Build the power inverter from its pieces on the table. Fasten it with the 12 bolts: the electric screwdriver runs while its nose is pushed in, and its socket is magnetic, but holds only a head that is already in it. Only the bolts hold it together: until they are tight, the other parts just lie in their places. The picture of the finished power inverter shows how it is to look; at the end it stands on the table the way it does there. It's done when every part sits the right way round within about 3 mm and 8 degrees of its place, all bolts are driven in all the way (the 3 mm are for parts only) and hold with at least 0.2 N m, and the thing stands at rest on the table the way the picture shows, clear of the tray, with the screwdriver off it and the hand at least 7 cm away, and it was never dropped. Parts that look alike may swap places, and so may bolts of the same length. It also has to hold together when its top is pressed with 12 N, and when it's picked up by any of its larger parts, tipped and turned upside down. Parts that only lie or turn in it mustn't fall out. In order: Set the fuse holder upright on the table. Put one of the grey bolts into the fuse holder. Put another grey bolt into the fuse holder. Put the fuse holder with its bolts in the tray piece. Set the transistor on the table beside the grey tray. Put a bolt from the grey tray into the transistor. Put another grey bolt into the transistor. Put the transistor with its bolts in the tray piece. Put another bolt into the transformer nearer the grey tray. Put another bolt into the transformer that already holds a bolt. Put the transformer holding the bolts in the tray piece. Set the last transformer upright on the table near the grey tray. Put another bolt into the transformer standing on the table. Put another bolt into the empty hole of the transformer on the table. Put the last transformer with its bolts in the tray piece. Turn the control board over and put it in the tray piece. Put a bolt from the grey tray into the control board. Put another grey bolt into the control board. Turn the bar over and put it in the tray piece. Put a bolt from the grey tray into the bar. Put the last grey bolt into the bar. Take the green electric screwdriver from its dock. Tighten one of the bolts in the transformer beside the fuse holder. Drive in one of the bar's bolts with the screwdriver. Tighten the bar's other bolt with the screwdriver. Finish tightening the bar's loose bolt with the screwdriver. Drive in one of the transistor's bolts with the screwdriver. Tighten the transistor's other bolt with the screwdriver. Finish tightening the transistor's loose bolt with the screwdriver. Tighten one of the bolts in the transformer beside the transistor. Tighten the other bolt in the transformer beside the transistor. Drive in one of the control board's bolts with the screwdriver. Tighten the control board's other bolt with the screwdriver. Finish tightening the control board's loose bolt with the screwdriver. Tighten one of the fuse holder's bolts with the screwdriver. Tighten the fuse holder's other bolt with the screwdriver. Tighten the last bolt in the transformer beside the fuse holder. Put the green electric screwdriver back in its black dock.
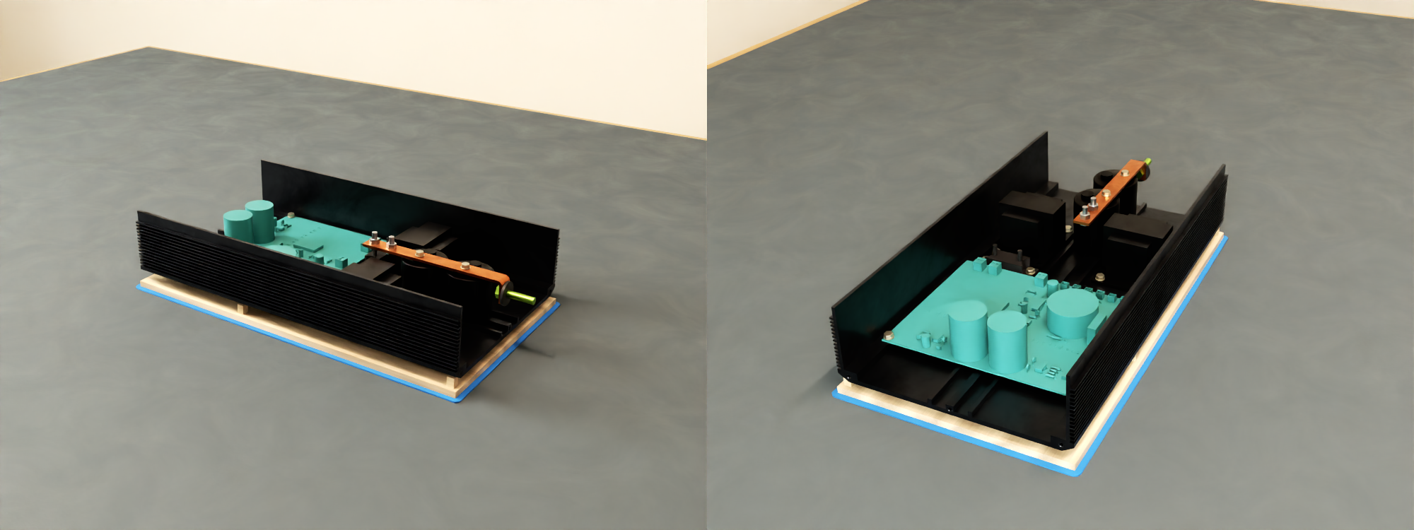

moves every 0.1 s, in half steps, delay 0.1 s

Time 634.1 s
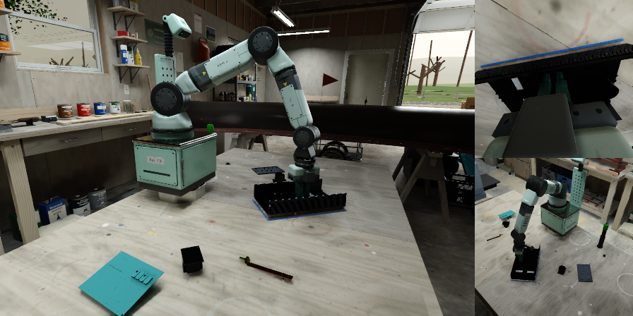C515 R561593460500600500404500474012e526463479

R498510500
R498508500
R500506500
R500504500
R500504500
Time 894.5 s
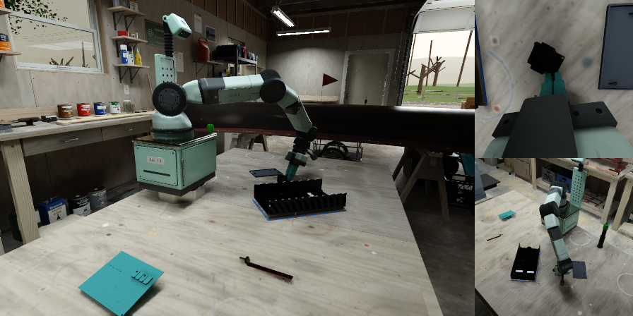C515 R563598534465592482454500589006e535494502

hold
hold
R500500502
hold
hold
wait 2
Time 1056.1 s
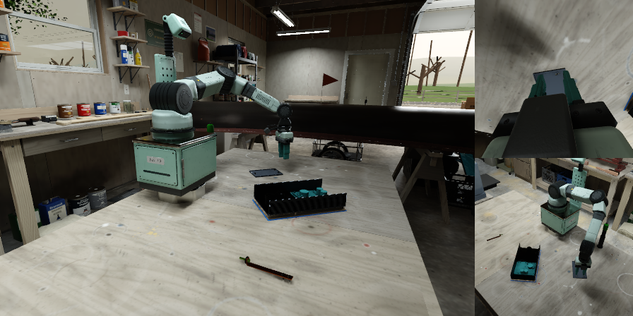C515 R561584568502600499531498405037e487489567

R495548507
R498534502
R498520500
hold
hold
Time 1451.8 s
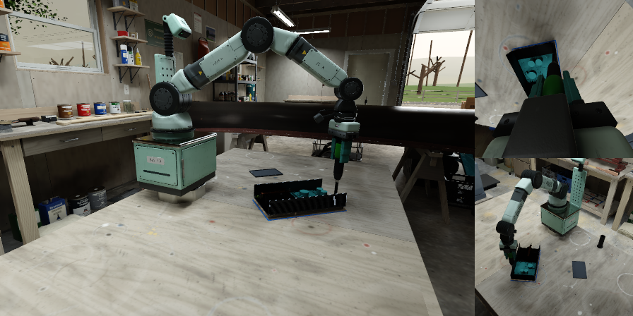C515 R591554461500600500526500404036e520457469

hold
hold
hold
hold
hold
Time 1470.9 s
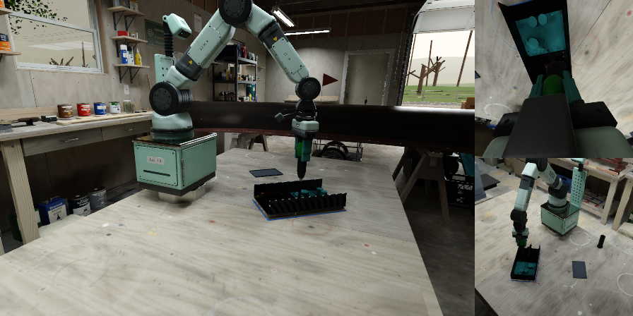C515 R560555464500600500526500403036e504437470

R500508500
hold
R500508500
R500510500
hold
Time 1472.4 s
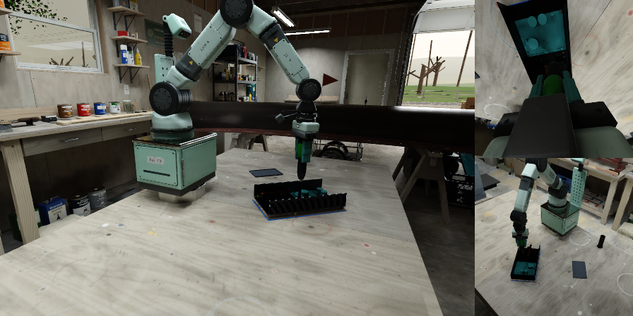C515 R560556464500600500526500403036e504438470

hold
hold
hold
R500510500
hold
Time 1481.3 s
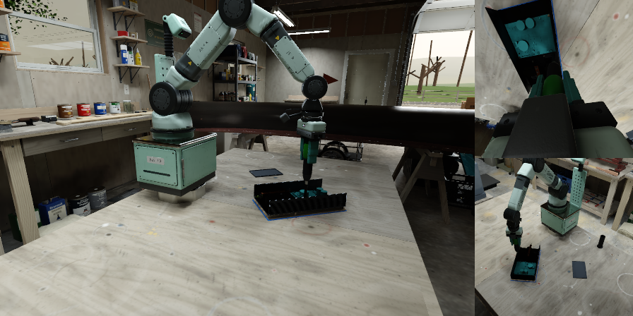C515 R563554455500600500526500403036e504439465

hold
hold
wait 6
R500504500
R498506500
R498508500
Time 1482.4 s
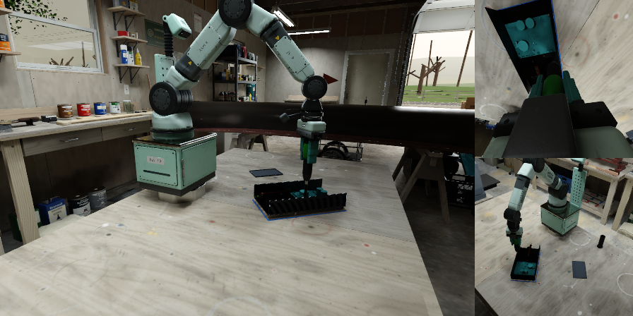C515 R563554455500600500526500403036e504439466

hold
R500508500
R500508500
hold
R500508502
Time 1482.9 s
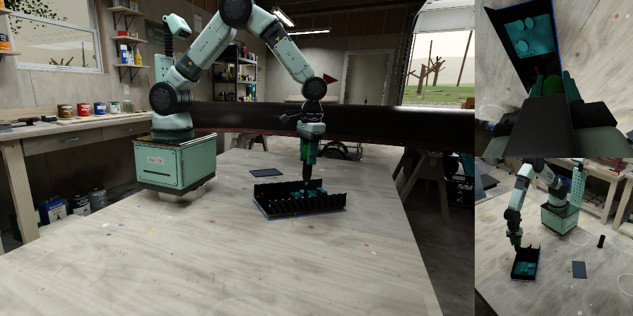C515 R563555455500600500526500403036e505439466

hold
R500508500
R500510500
hold
hold
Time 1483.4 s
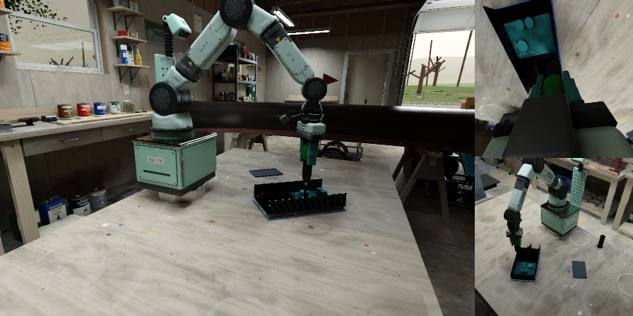C515 R563555455500600500526500403036e505440465

hold
R500510502
hold
hold
hold
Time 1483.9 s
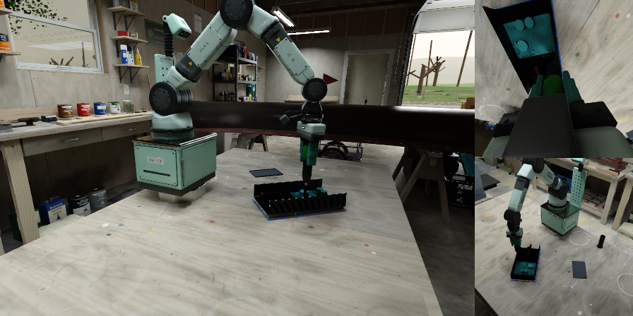C515 R563555455500600500526500403036e505440466

hold
R500510500
hold
hold
R500510502
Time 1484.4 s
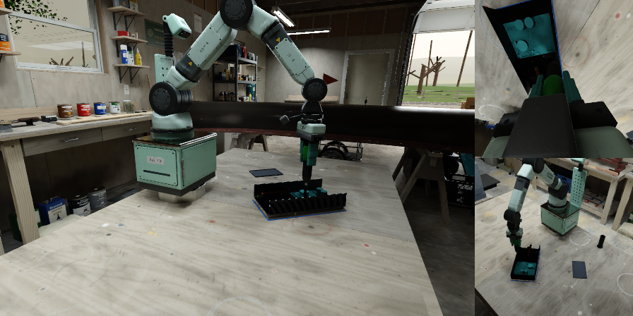C515 R563555455500600500526500403036e505440465

hold
hold
hold
hold
hold
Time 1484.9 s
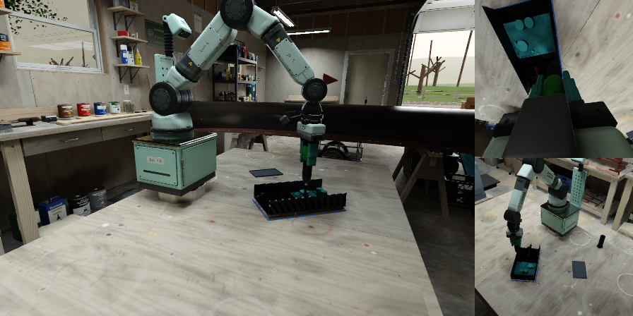C515 R563556455500600500526500403036e505440465

R500510500
hold
hold
R500510502
hold
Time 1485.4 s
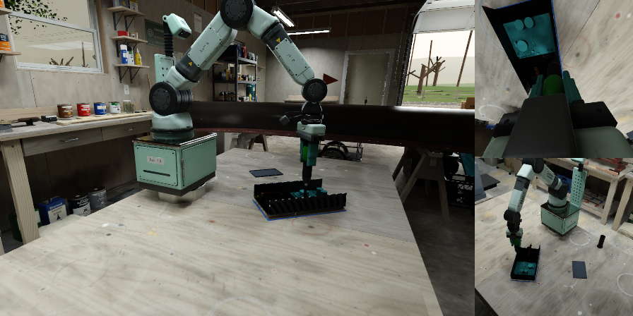C515 R563556455500600500526500403036e505440465

hold
hold
hold
R500510502
hold
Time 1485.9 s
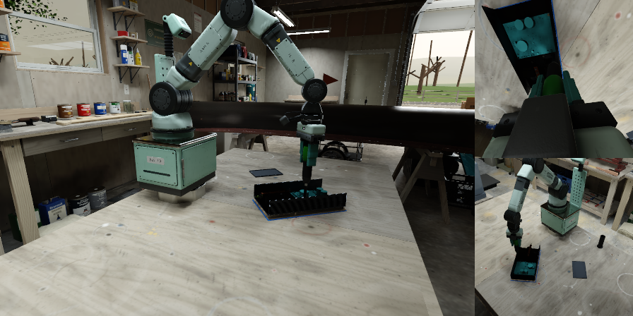C515 R563556455500600500526500403036e505440465

hold
R500510500
hold
hold
hold
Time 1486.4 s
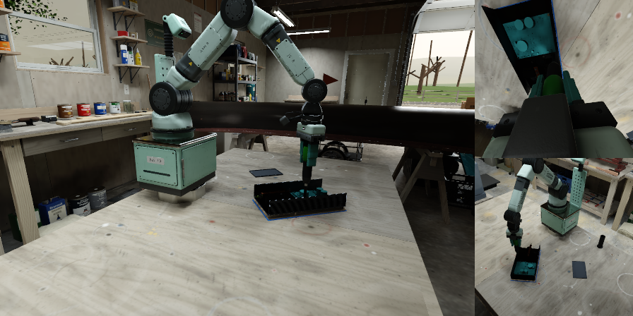C515 R563556455500600500527500404036e505440465

hold
R500510502
hold
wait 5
R500508500
R500502500
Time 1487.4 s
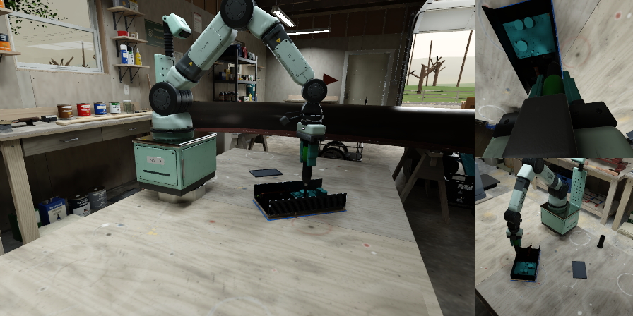C515 R563556455500600500526500403036e505440465

R498490500
R498478500
R494472499
R492470497
R490482497
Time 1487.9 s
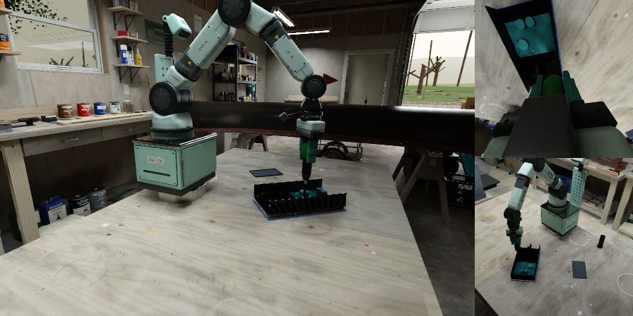C515 R562552455500600500526500403036e503438466

R490494497
R492504497
R492510499
R494508501
hold
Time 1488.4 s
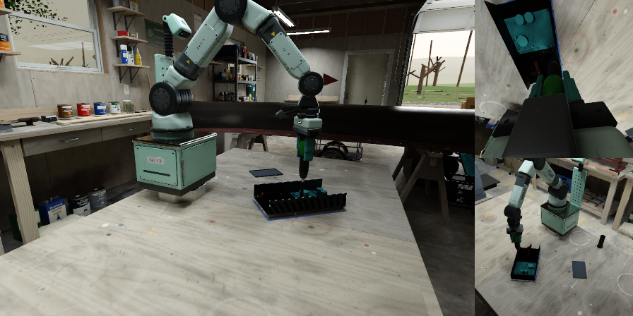C515 R559552455500600500526500403036e501437466

hold
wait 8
R502500500
R502504502
R502506502
R500506502
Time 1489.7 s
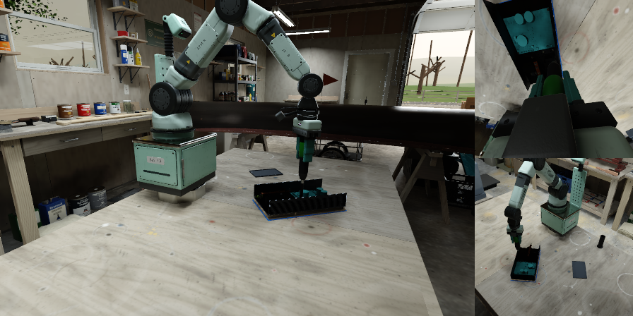C515 R559553455500600500526500403036e502437466

R500504500
hold
R500502500
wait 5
R500502502
hold
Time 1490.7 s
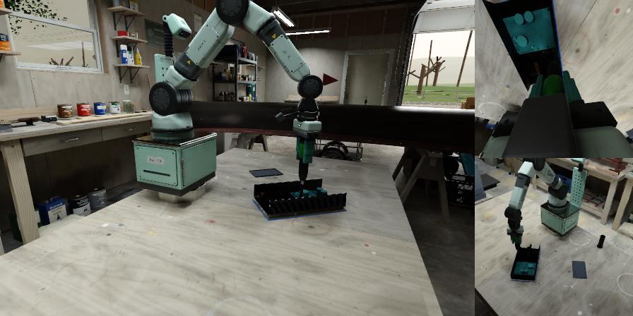C515 R559553455500600500526500403036e502437466

R502502502
hold
hold
R498504500
hold
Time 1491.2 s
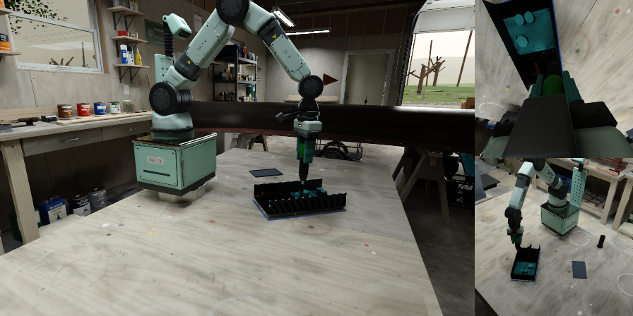C515 R560553455500600500526500403036e502438466

R498502498
R498502496
R500502496
hold
R502502500
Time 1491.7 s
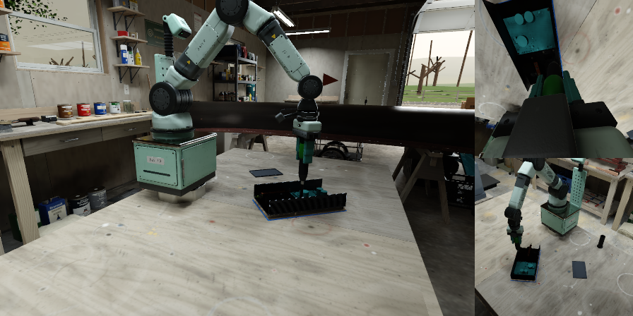C515 R559553455500600500526500403036e502438465

hold
hold
R500502502
R498500502
hold
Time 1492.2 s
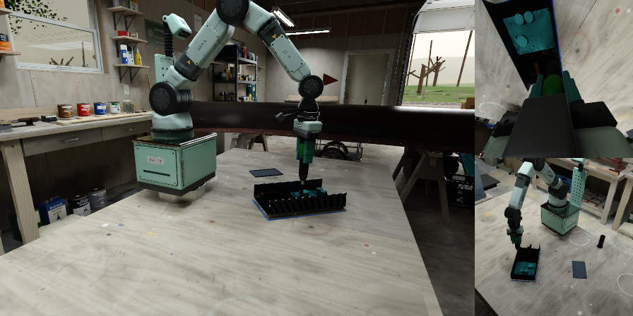C515 R560553455500600500526500403036e502437466

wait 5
R500502500
R500504500
R500508500
hold
R500508500
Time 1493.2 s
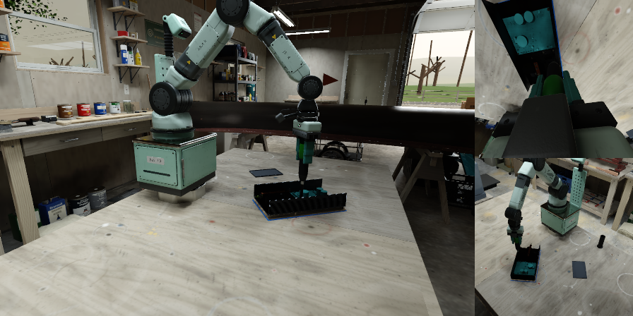C515 R559554455500600500526500403036e502438466

R498508500
R498508500
R498508502
R500508502
R500510500
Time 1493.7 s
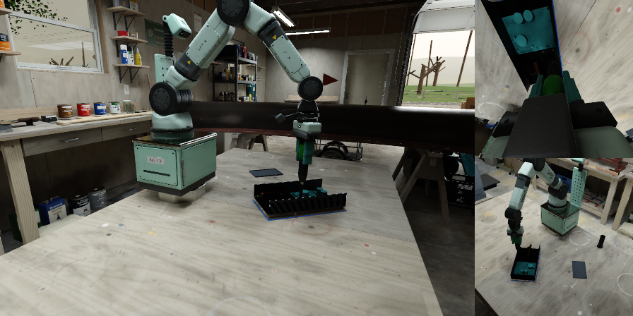C515 R559554455500600499526499403036e503438466

hold
hold
R500508500
R500510500
hold
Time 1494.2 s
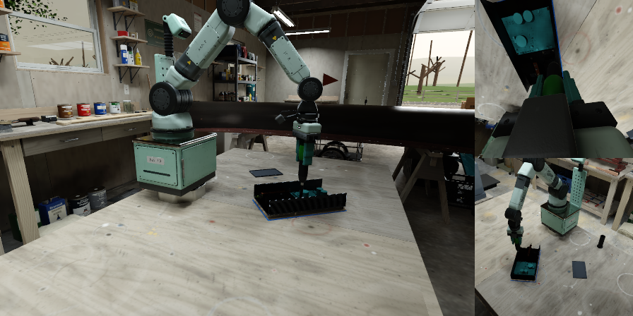C515 R559555455500600500526500403036e503438465

hold
R500510502
hold
hold
hold
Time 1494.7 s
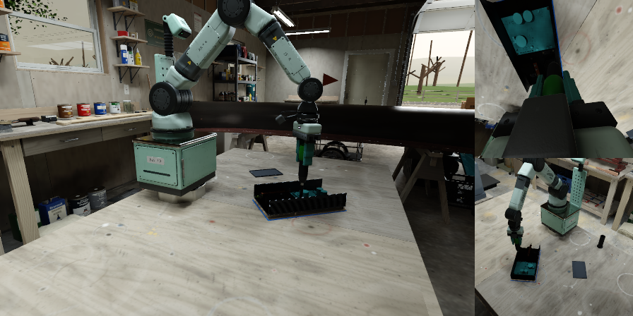C515 R559555455500600500526500403036e503438465

hold
hold
hold
hold
hold
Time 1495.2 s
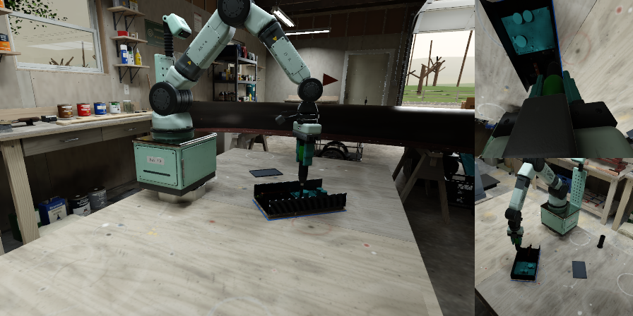C515 R559555455500600500526500403036e503439465

hold
R500508500
R500510500
hold
hold
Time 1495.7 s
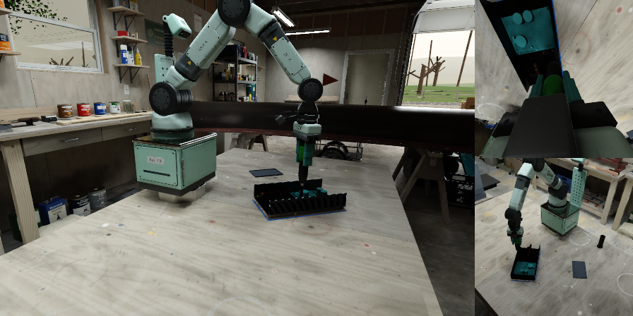C515 R559556455500600500526500403036e504439465

hold
hold
hold
R498510500
hold
